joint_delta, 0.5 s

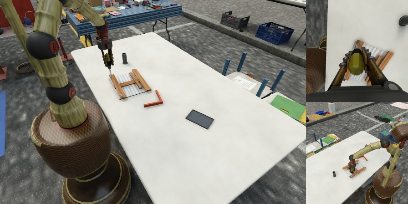R joints -47 3 34 94 0 51 120, 388 376 145, -1 -2 -100, 96 29 -1, 32. Torso joints 112. Base. Camera 75 -794 814, 38 63 -68, 86 -52 -1

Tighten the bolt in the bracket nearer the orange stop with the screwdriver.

R521454516542536445452468 B500500500
